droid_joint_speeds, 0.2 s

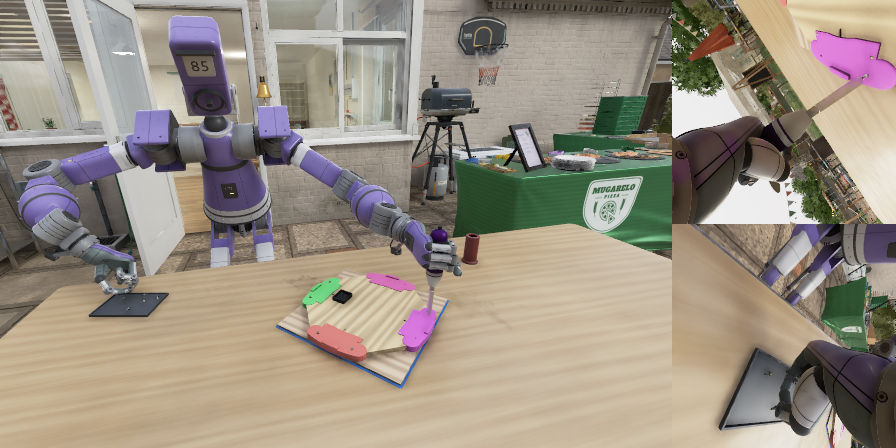R joints 74 74 -62 110 109 -53 -137, 453 -234 29, 63 30 -72, -68 66 -32, 0, tips 17 39 106, 19 50 107, 7 44 66, -10 42 59. L joints 76 48 -36 63 -20 -22 -12, 729 542 167, 53 84 -7, -84 54 4, 0, tips 35 -63 102, 20 -36 70, 6 -35 69, -9 -32 63. Torso joints 356. Base. Camera 1214 188 464, -92 17 -36, 19 98 -3

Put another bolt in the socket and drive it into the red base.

[0.00, 0.00, 0.00, 0.00, 0.00, 0.00, 0.00, 1.00, 0.000, 0.000, 0.000, 0.000, 0.000, 0.000, 0.000, 0.000, 0.000, 0.000, 0.000, 0.000, -0.02, -0.03, 0.03, -0.04, -0.06, 0.03, 0.02, 1.00, 0.000, 0.000, 0.000, 0.000, 0.000, 0.000, 0.000, 0.000, 0.000, 0.000, 0.000, 0.000, 0.000, 0.000, 0.000, 0.00]
